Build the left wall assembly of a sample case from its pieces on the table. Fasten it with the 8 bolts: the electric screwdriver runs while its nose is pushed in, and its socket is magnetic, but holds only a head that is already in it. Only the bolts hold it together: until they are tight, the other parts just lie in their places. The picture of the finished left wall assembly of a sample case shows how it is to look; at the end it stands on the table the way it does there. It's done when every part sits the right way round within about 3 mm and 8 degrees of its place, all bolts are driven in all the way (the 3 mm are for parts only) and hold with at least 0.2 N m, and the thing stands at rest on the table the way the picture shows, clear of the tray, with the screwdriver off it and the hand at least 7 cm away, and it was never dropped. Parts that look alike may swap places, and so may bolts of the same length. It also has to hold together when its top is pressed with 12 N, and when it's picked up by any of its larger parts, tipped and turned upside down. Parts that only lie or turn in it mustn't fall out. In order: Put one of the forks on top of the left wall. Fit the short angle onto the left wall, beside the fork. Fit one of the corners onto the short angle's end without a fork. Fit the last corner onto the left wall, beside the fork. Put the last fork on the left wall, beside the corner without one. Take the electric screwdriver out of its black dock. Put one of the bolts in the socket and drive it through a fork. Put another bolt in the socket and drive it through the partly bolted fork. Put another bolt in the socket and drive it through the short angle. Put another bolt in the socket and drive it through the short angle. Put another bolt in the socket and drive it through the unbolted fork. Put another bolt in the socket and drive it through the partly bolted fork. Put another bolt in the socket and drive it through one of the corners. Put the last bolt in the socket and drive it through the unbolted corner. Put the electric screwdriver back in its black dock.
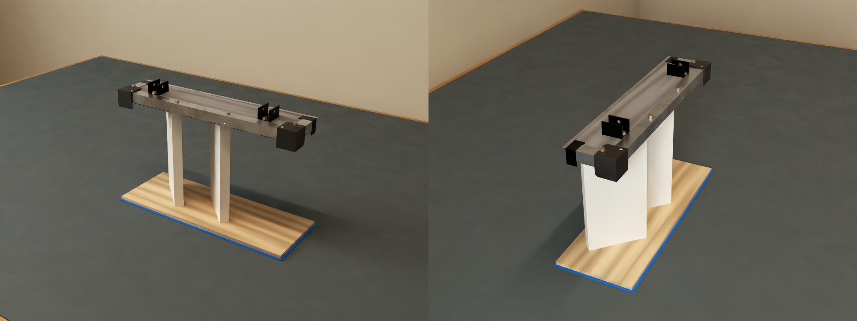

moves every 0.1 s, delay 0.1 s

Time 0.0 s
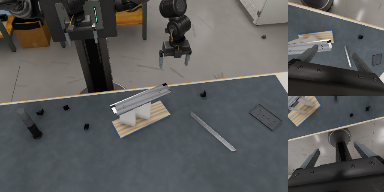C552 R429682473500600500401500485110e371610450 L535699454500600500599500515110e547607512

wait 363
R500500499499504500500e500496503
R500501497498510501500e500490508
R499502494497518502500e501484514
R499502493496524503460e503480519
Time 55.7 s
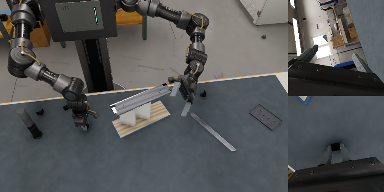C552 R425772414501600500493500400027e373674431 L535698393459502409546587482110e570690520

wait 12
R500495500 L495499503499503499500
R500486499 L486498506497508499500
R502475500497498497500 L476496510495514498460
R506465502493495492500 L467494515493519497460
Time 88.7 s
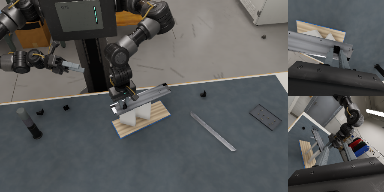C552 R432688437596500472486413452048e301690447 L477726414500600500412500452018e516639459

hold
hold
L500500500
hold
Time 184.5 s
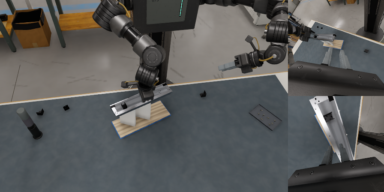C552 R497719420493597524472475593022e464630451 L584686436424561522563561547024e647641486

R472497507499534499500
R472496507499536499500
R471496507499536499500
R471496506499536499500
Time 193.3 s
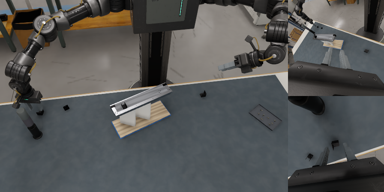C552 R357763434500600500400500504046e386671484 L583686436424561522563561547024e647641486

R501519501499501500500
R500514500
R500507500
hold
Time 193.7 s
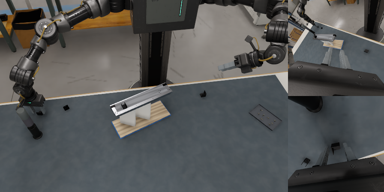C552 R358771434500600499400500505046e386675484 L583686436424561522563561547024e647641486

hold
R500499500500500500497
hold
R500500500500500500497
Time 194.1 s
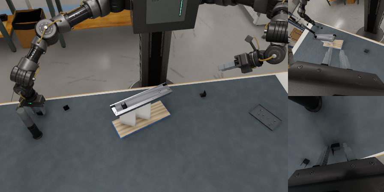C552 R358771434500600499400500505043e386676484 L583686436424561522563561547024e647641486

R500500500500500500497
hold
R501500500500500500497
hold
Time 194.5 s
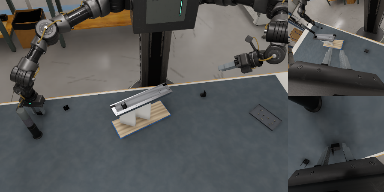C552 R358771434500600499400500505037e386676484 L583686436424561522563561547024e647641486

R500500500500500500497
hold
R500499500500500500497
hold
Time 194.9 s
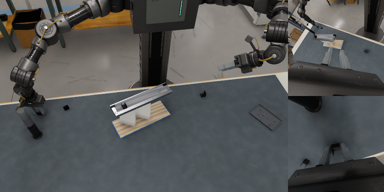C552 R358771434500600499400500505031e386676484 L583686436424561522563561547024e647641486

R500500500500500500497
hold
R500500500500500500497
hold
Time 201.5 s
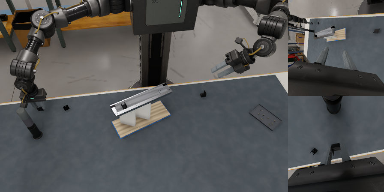C552 R366755431498600501402498481026e384666486 L578692433431572502572569506046e652645490

R538465487503471503500 L486509497466508497500
R540464487502470502500 L486506497465507497500
R541465489502470501500 L485505499465506498500e518513515
R541467489500470501500e509475493 L485501502465506499500
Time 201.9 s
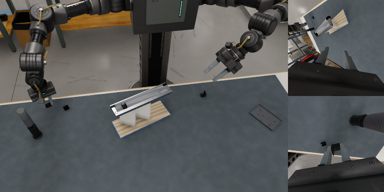C552 R382741426494600502418496442026e386657483 L572695431434571475574557466046e659649495

R541470490498470499500 L485499506465505500500
R543473491496469497500e502480503 L485498508465505501500
R545476493494470495500 L485496509465504501500
R547478495492470494500 L484496510465504502500
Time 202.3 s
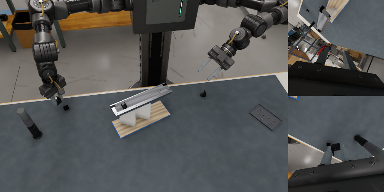C552 R400728422495600496450494414026e389648482 L565694434431552449571532437046e666656501

R546481497490471492500 L482496513465503503500
R545482498488471490500 L481496514465502503500
R547485500487472487500 L479497517464502503500e497564508
R548490503486472485500 L478499519464501503500
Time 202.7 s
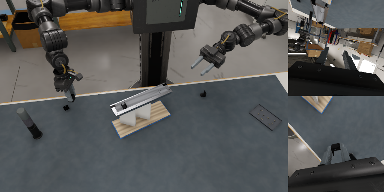C552 R419720421511598482488483402026e385647487 L558692439428520434568499426046e669674505

R548493504485473484500 L476501521465500503500
R548494505485473483500 L475503522465499503500
R548495507484473481500 L473506524464498504500
R548494509483474481500 L473508526463496504500e458574516
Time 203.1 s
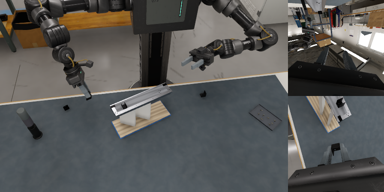C552 R439717423541587473520463409026e380653495 L548693447427485433568466434046e662704509

R549494511482475481500 L472509529465495504500
R550493512480476481500 L471509530467495504500
R550492514477478482500 L473508527471496503500
R549491515475480482500e496512507 L477505521477497503500
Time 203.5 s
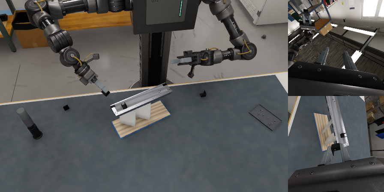C552 R459715428570566473536434433026e376660500 L537696459433452443573444461046e645730515

R549490516473483482500 L480501514483498502500
R547488516471486483500 L482496506489499501500
R545488517469490484500 L484492498494500501500
R543486518468493484500 L486490494
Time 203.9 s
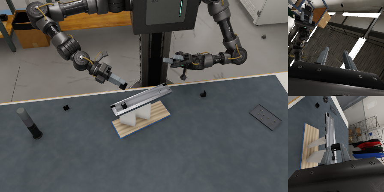C552 R479711435589536471529408473026e376665501 L529696463435439453575439476046e635738515

R540485518468498484500 L491492494
R537485519467501483500
R534485520467504484500e519530471
R532484520467506484500 Le501497498
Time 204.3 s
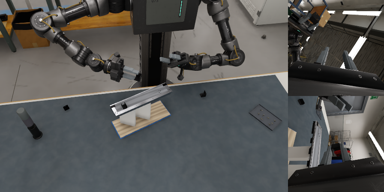C552 R495704443594501466508402519026e379673494 L526693461436439454575439476046e631738511

R531484519468507484500
R530485519469508484500
R529486519469508484500
R528487520470508485500
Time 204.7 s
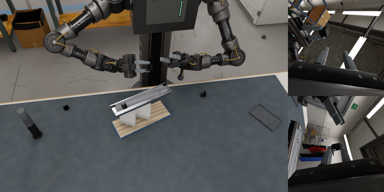C552 R508697451587466465492420559026e391689481 L526693461436439454575439476046e631737511

R525488518474507487500
R523488515479505489500
R520488509486503493500e530517486
R517489502493501496500
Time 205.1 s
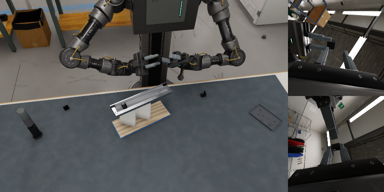C552 R518692458577441475487447584026e407706473 L526693461436439454575439476046e631737511

R511491499
R505496499
R501499500500500500500
hold
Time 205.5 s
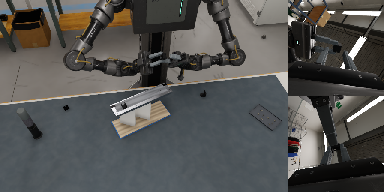C552 R522689458575438477486450586026e413708470 L526694461436439454575439476046e631737511

hold
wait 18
L498497498
L495492494500499499500
L492488490
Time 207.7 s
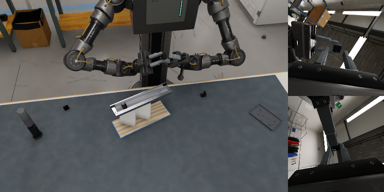C552 R522689458575438477486450586026e413708470 L525693461436439454575439476046e631737511

L491488491
L492492493
hold
L499498500
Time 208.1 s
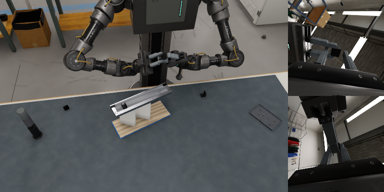C552 R522689458575438477486450586026e413708470 L522689458436439454575438476046e627736507

hold
L500500500499500500497
hold
hold
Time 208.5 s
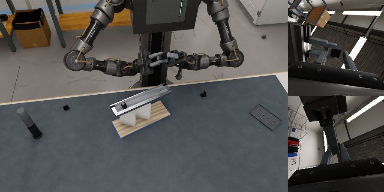C552 R522689458575438477486450586026e413708470 L522689457436439454575438477046e627736506

L500500501500500500497
hold
L500500500500500500497
hold
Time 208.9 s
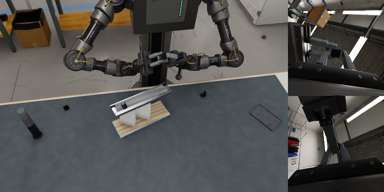C552 R522689458575438477486450586026e413708470 L522689458436439454575438477040e627736506

L500499500500500500497
hold
L501500500500500500497
hold
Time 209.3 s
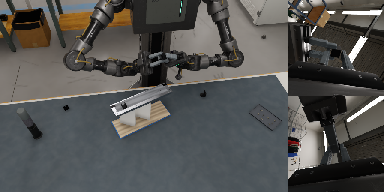C552 R522689458575438477486450586026e413708470 L522689457436439454575438477034e627736506

L500500500500500500497
hold
L500499501500500500497
hold
L500499500500500500497
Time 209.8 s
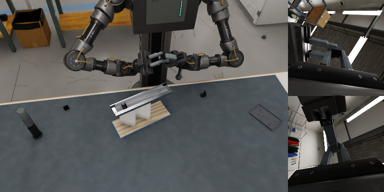C552 R522689458575438477486450586026e413708470 L522689457435439454575438477027e627736506

L500500500
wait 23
R500500500500501500523
hold
hold
hold
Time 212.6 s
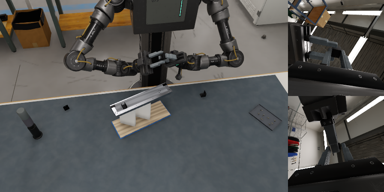C552 R522689458575438476486450586043e413708470 L522689457435439454575438477027e627736506

hold
hold
R498501501 L502501501
R493505502 L507505503500500499500
R489508503 L512509504499499497500
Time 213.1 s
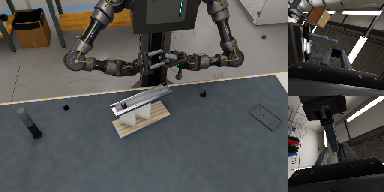C552 R522690458575438476486450586049e413708470 L522689458435439454575438477027e627736506

R489507501 L513511500498499491500
R491502498 L513512494496498485500
R494496493499499500500 L515514486494497478500
R496490488 L518517481493497473500e542456488
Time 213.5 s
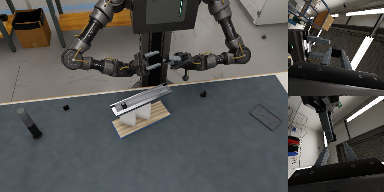C552 R517692458575438476486450586049e410708472 L528694457428448455565426481027e636732508

R497483483 L521518478492496468500
R498479479e498482491 L522518477492496467500
R498476478 L520516479493496469500
R498476478 L519516481494497473500
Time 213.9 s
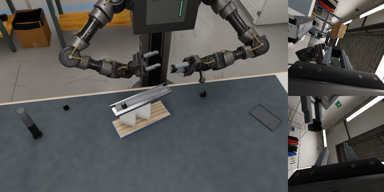C552 R516685451575438478486451586049e408703470 L536701448414478454528404493027e652713504

R498479481 L515516485495497479500
R499485486501501500500 L510516489496498485500
R499492493 L503517494498499491500
L499515497
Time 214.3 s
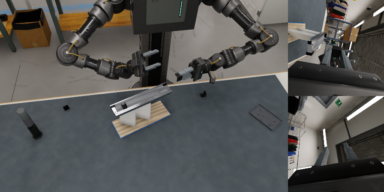C552 R516677444575438477486451586049e407697468 L541707442412499452501400500027e659701503

R500500500 L498510499
hold
hold
hold
hold
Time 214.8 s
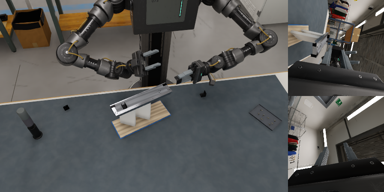C552 R516677444575438476486451586049e407696468 L541711442412500452500400500027e658702502

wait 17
L499504500
L499512500
L499520500e496508501
L500527499
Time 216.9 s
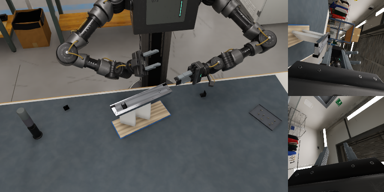C552 R516677444575438476486451586049e407696468 L541714442412500452500400500027e658703503

L500529499
L499529499
L498524498
L495518499
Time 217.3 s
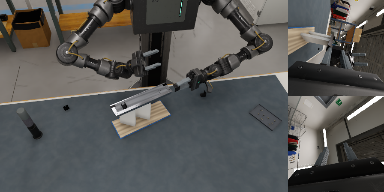C552 R516677444575438476486451586049e407696468 L540725441412500452500400500027e655709504

L492512498
L487506496
L485502495
L486501495
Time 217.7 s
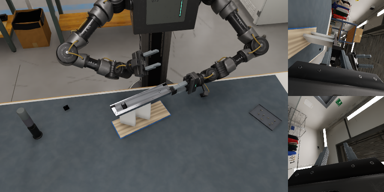C552 R516677444575438476486451586049e407696468 L536730440412500452500400500027e652713503

L489500496
hold
hold
hold
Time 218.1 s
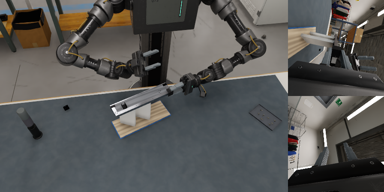C552 R516677444575438476486451586049e407696468 L533730439412500452500400500027e648714500

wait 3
L499500500
L498500501
L498500501
L498500501
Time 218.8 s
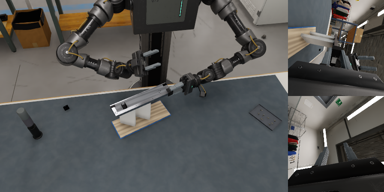C552 R516677444575438476486451586049e407696468 L532730439412500452500400500027e648714500

L498500501
L497500501
hold
hold
hold
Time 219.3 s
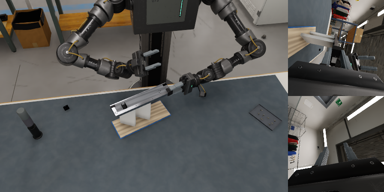C552 R516677444575438476486451586049e407696468 L532730439412500452500400500027e647714500

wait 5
Le496520514
hold
L497500500
L497500501
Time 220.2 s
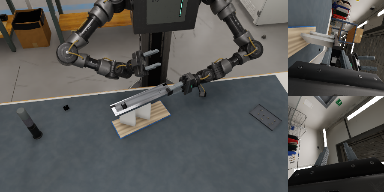C552 R516677444575438476486451586049e407696468 L532730439412500452500400500027e647719504

L497500501500501500500
hold
L496500502
hold
hold
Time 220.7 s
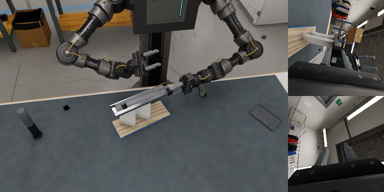C552 R516677444575438476486451586049e407696468 L532730439412500452500400500027e647719504

L497500501
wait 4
Le495515510
hold
hold
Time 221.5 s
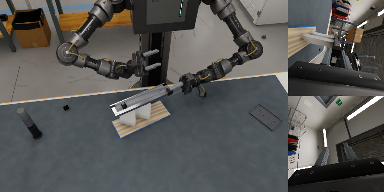C552 R516677444575438476486451586049e407696468 L532730439412500452500400500027e646721505

L496500502
hold
hold
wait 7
Le495509506
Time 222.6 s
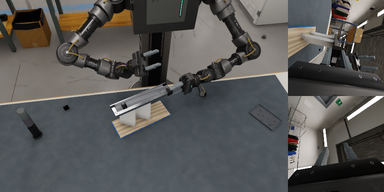C552 R516677444575438476486451586049e407696468 L532730439413500452500400500027e646723507

L497501501
L497503501
L497506501
L497507501
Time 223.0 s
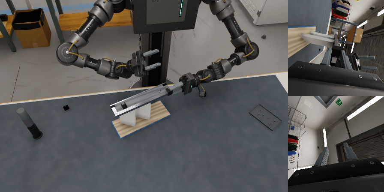C552 R516677444575438476486451586049e407696468 L532730439412500452500400500027e645726509

hold
hold
hold
L497504501
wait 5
